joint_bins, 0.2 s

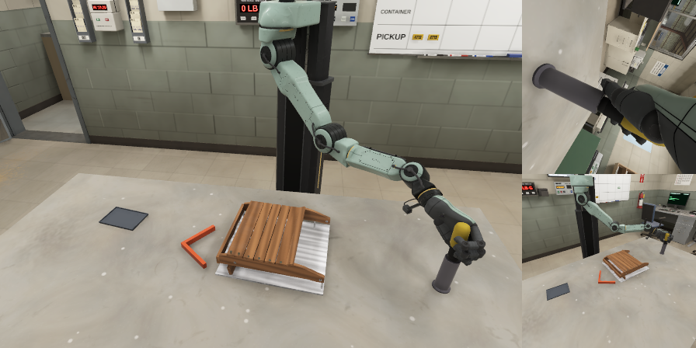R joints -77 46 52 -45 -34 -34, 403 809 151, 92 22 -32, -25 97 -6, 0, tips 78 116 94, 29 77 114, 6 69 109, -16 62 99. Torso joints 548. Base. Camera 1147 823 768, -64 -56 -53, -65 76 -1

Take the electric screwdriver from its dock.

128 128 128 128 128 128 0 128 128 128 128 127 127 128 128 128 128 127 127 128 128 128 128
